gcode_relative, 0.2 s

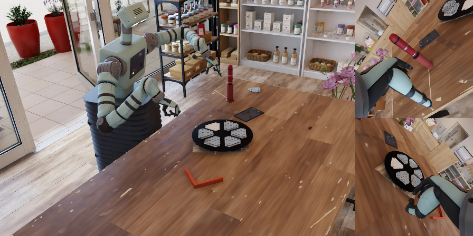R 449 -321 146, 1 1 -100, 98 17 1, 5, tips 15 27 90, 15 52 92, 6 36 62. L 499 258 147, 0 1 -100, -98 17 0, 61, tips 13 11 103, 13 -89 104, 5 -37 62. Base. Camera 1095 -1770 1007, -34 81 -48, 93 36 -7

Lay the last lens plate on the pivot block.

T1 G91 G1 X1.1 Y2.7 Z0.4 A-0.2 B0.1 C0.0 S5.6
T2 G91 G1 X1.1 Y2.7 Z-1.4 A-0.1 B0.1 C0.0 S60.7
M100 (base) 21.2 44.9 -2.5
